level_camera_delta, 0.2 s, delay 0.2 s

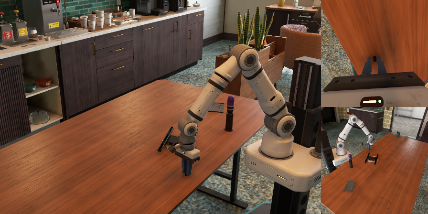R 116 909 1419, 1 100 0, -67 0 74, 15. Base. Camera 930, 0 39 92, 100 0 0

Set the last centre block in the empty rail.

R499501501500500500485 B500500500
